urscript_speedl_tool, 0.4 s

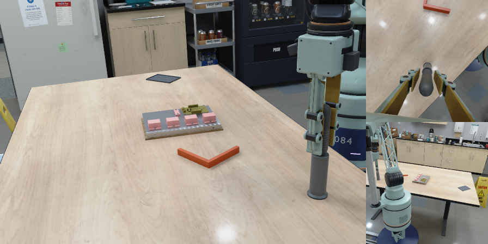R 291 402 832, -1 100 -1, 69 2 72, 51. Base. Camera 550, -2 38 93, 100 6 0

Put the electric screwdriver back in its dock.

speedl(in_tool([0.002, 0.000, -0.020, 0.00, 0.00, 0.00]), a=5)
rq_move(180)
set_base([0.000, 0.000, 0.000])
